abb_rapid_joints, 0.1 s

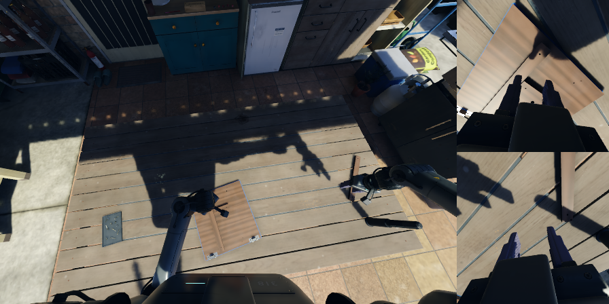R joints 77 80 -120 82 -47 3 117, 328 -605 104, 0 0 -100, -39 -92 0, 48. L joints -20 -4 -12 114 -66 -99 126, 251 91 85, 1 0 -100, 76 -65 1, 38. Torso joints 616. Base. Head 0 69. Camera 216 0 883, 36 0 -93, 0 -100 0
T_ROB_R: MoveAbsJ [76.5,80.0,-120.0,82.2,-47.1,3.0,117.1], vmax, fine, tool0;
T_ROB_R: g_MoveTo 47.8;
T_ROB_L: MoveAbsJ [-20.5,-3.8,-12.3,113.6,-66.3,-98.9,126.2], vmax, fine, tool0;
T_ROB_L: g_MoveTo 38.1;
Set_torso [615.9];
Set_base [0.0,0.0,0.0];
Set_head [0.1,68.7];

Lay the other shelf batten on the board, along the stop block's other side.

T_ROB_R: MoveAbsJ [74.2,76.8,-123.8,74.0,-41.1,8.4,115.8], vmax, fine, tool0;
T_ROB_R: g_MoveTo 47.6;
T_ROB_L: MoveAbsJ [-20.3,-3.4,-12.5,113.3,-66.3,-98.6,126.6], vmax, fine, tool0;
Set_torso [618.2];
Set_base [-0.2,0.0,0.0];
